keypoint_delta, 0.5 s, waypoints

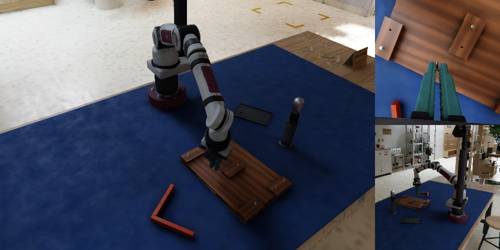R 90 673 591, 3 97 24, 85 10 -52, 6. Camera 741, 0 65 76, 100 -1 0

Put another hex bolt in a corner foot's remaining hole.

R560497468468500380461496392
